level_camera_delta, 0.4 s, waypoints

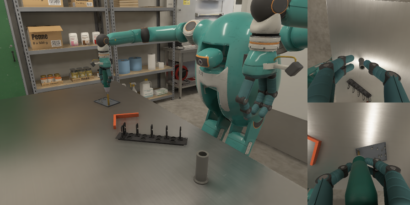R -279 351 1248, -1 100 1, -62 -1 79, 26, tips 0 -22 145, 12 21 146, -12 21 146. L 236 218 494, 0 100 0, -85 0 -52, 22, tips 0 20 145, 12 -19 147, -12 -18 146. Base. Camera 1259, -1 36 93, 100 2 0

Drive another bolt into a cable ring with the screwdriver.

R499502499500577500485t500525488i500481493m500481493 L500500500500500500501t500499500i500500500m500500500 B500500500
